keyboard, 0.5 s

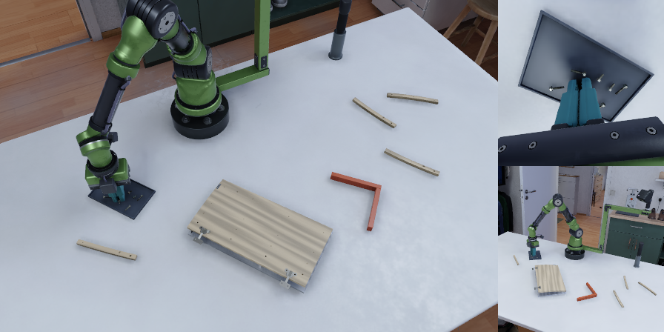R -341 950 598, 0 100 1, 98 0 18, 6. Camera 967, 0 81 59, 100 0 0

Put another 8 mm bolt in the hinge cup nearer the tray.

> d41 r40 s13 i12 e19 x6
